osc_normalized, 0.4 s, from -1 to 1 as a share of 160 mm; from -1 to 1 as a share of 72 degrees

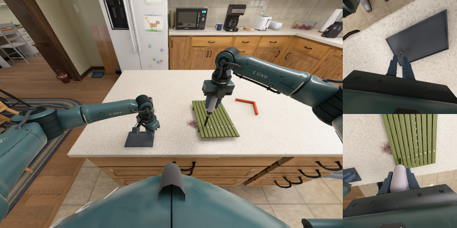R 516 -187 199, 2 0 -100, 4 -100 0, 33. L 472 113 36, 0 0 -100, 60 80 0, 14. Base. Head 0 45. Camera 111 0 546, 71 0 -71, 0 -100 0

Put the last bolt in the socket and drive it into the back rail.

[-0.001, 0.000, -0.018, 0.000, 0.000, 0.000, 0.99, 0.000, 0.000, 0.000, 0.000, 0.000, 0.000, 0.75, 0.000, 0.000, 0.000, 0.000, 0.000]
